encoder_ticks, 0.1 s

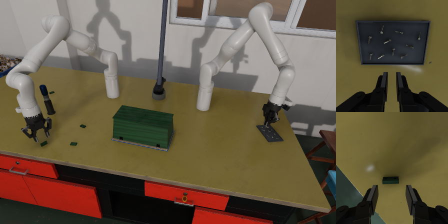R joints -17 51 -4 73 3 56 73, 628 -482 64, 0 0 -100, -86 50 0, 45. L joints -52 32 13 109 -11 40 -37, 261 702 89, 0 0 -100, 95 32 0, 13. Camera 1310 262 809, -81 -11 -58, -17 98 5
1856,2632,2007,2880,2087,2681,2874,45,1452,2415,2199,3294,1923,2498,1630,13

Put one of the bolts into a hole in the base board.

1856,2632,2007,2880,2088,2681,2873,45,1434,2415,2192,3300,1926,2490,1661,13
